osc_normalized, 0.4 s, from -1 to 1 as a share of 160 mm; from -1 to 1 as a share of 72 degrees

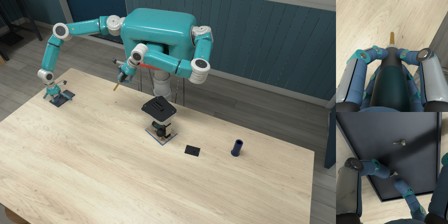R 375 -638 2, 0 0 -100, 98 21 0, 14, tips 0 -13 111, 96 0 109, 0 14 111, -96 0 108. L 376 -92 317, 0 -57 -82, -35 -77 53, 22, tips 0 17 123, 16 0 123, 0 -19 122, -18 0 122. Base. Camera 1212 430 1079, -64 -21 -74, -29 96 -1

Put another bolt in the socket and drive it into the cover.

[0.000, 0.000, 0.000, 0.000, 0.000, 0.000, 0.94, 0.000, 0.042, -0.015, 0.000, 0.000, 0.000, 0.000, -0.043, -0.010, 0.000, 0.000, 0.000, 0.000, 0.000, 0.000, 0.000, 0.000, 0.000, 0.88, 0.000, 0.000, 0.000, 0.000, 0.000, 0.000, 0.000, 0.000, 0.000, 0.000, 0.000, 0.000, 0.000, 0.000, 0.000]
